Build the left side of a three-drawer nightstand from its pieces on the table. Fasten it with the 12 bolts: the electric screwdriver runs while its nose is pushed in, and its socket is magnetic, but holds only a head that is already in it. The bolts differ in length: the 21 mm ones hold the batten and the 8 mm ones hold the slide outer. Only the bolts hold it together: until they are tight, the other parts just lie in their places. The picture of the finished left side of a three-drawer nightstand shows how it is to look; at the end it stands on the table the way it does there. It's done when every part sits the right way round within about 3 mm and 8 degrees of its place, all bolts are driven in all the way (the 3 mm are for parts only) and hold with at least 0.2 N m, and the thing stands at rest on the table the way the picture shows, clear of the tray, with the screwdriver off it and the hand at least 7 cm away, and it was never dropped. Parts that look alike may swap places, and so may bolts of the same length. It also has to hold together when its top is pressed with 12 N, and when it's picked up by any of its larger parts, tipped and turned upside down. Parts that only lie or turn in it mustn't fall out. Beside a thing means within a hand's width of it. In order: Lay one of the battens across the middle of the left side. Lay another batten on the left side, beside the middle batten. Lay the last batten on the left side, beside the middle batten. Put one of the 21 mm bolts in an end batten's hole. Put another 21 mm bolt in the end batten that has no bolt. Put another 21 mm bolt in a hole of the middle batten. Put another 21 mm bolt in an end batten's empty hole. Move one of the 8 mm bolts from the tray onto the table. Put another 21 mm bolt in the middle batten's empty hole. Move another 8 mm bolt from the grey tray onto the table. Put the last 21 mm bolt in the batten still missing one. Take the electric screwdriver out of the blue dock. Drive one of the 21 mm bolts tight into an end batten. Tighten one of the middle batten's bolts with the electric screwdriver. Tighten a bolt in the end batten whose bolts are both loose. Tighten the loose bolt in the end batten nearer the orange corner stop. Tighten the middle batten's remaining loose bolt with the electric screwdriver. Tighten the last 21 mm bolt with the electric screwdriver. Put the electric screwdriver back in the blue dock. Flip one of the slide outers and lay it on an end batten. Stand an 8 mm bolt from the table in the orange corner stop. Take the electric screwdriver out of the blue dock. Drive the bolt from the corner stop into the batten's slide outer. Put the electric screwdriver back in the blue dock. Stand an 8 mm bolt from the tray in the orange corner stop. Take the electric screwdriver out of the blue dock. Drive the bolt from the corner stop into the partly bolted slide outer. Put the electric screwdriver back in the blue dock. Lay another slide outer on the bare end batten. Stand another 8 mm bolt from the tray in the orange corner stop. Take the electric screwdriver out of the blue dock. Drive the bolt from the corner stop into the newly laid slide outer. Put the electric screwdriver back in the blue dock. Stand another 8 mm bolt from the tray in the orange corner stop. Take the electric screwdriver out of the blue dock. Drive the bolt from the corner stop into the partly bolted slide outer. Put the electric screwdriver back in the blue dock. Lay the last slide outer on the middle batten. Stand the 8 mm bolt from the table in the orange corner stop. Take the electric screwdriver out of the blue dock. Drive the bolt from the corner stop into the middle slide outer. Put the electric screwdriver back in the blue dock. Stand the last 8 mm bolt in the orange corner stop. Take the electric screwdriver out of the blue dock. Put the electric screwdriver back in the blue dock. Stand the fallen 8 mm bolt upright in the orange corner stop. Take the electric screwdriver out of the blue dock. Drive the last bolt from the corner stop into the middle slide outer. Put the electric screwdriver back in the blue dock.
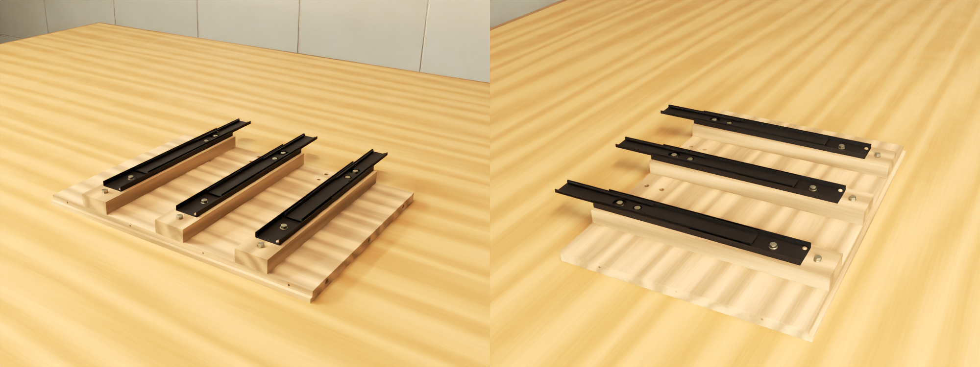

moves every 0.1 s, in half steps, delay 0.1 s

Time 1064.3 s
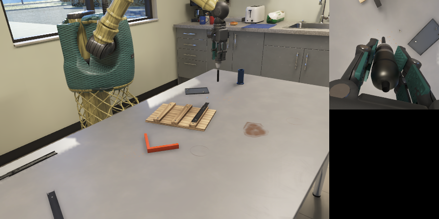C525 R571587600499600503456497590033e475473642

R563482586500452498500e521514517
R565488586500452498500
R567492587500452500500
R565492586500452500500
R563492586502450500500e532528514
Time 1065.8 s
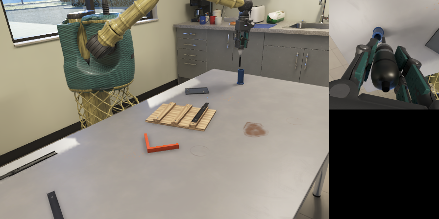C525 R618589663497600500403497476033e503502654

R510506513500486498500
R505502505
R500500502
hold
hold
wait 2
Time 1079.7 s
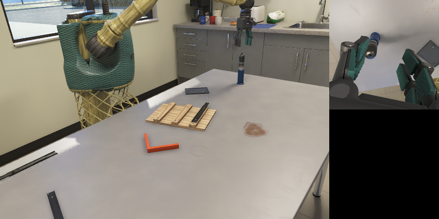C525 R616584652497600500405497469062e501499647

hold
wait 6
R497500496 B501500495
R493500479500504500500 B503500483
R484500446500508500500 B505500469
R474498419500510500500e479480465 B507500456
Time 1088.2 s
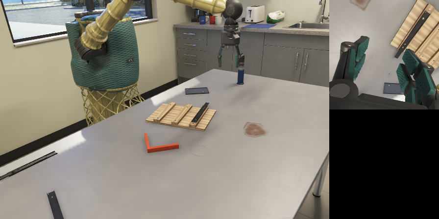C525 R568584547498600501403497525062e465498599

R454490487500534500494
R441488480500542500500
R430488476500546500493
R418490478500552500500
R407492475500554500500
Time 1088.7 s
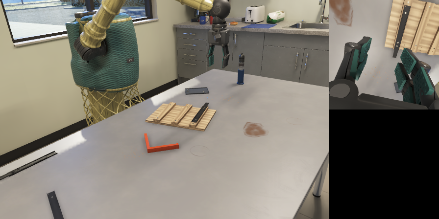C525 R551581541499600502421498562055e455486601

R401492470500552502500
R400494466500550502497e460460520
R402496466500548502507
R402498468498548502500
R401500470498548502500
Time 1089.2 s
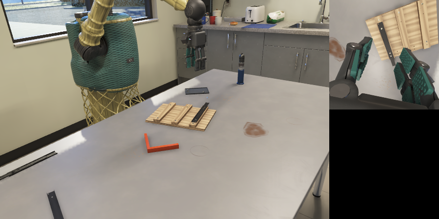C525 R524580532500600502459498591052e442475606

R399502472500546500497
R403502472500546500500
R404502467500546502496e478482513
R406504465500544502500
R406508467500544502500
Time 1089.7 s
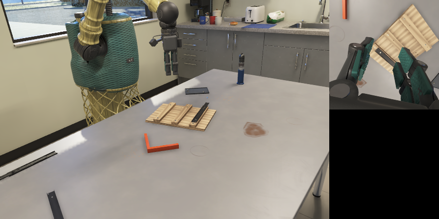C525 R496581523501600502503498600048e433468608

R405512469500544502500
R403512470498544502497
R403512472498544502507e489492506
R403512472500544502500
R403512470500544502500
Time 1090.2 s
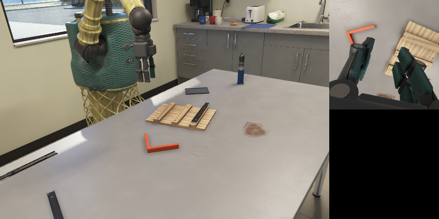C525 R470585515501600501544498590045e427465608

R400512468500544502500
R402512468498544502500e493500491
R405516469498544502503
R409518471500544502500
R409522469500544500495e497510478
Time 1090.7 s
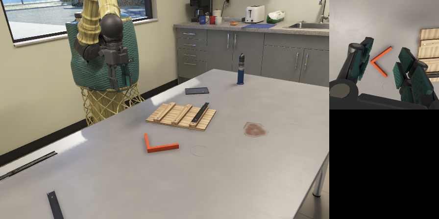C525 R443589506501600501578498563048e423466604

R407524469498544500500
R407524471498544502500
R405526469500544502500
R402530468500544502500
R404534467500544502500
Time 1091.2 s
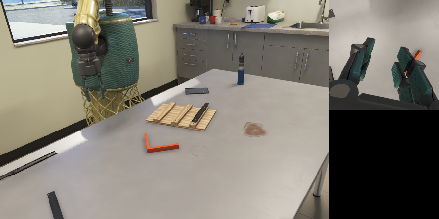C525 R416596497501600501597499525044e420469595

R407538473500544502500e495524454
R412542476498544502500
R416550476498544502500
R418554476500544500500
R420558475500542500500
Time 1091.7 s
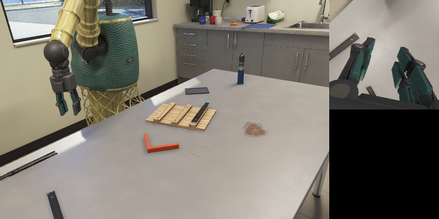C525 R392609489501600501598499482044e416477580

R424562479498542502500
R435568481498542502500e496550444
R443574482498540502500
R451574483500536500500
R462566485500532500500
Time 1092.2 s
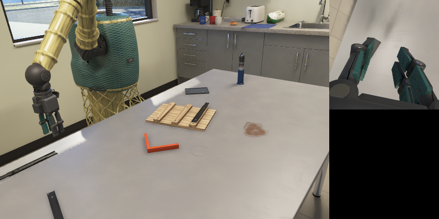C525 R374629483501600501584500447044e413491564

R470558490498526500500
R479550495498520500500
R486538498498514500500e503528477
R492526499500510500500
R496516503
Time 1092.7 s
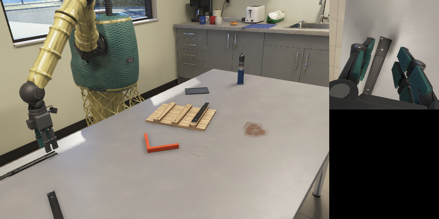C525 R369642482501600500573500432044e412500556

hold
hold
hold
hold
hold
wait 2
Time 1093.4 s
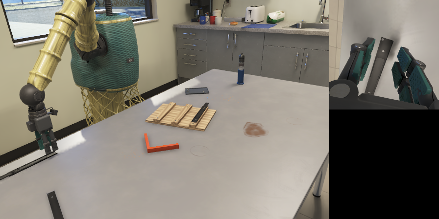C525 R368642482501600500573500432044e412500555

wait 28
R500500500
R500502500498502502500
R498504500
R496506501
R496506499
R496508499500502500500
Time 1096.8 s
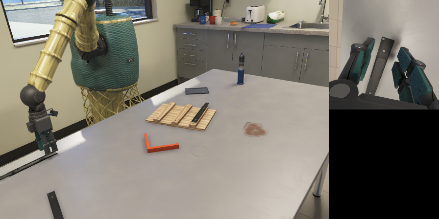C525 R368644481500600500573500431044e412501555

R498508498
R498508498
R498508500
R500508500
R500508502
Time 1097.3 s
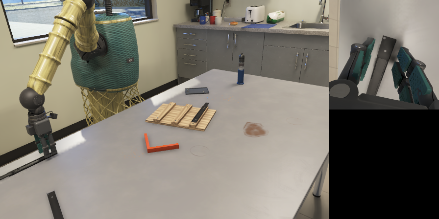C525 R367647481500600500572500431044e411503553

R500508502
R500510502
R502508500
R500506500
R498506500
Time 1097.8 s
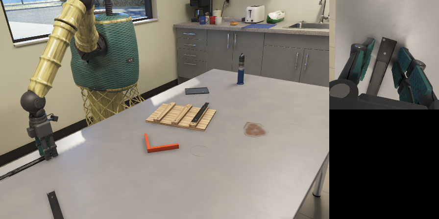C525 R367649481500600500572500431044e410505552

hold
R500498502
hold
hold
hold
R500500500
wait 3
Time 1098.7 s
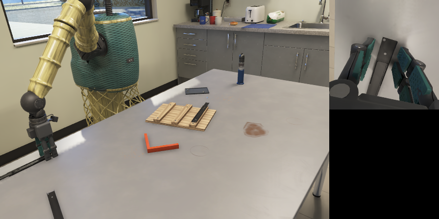C525 R367649481500600500572500431044e410505552

R500498502498502502496
hold
R502498502500500500500
R500498500500500500461
R500498500500500500500
hold
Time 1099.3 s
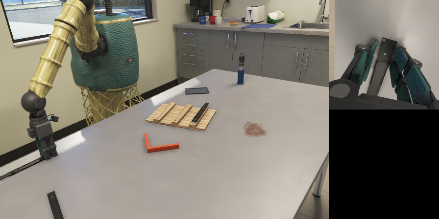C525 R367649481499600499571500430024e411505552

hold
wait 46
R502492502500498500500
R504484501500496500500
R507476505500490500500
R514470510500482500500
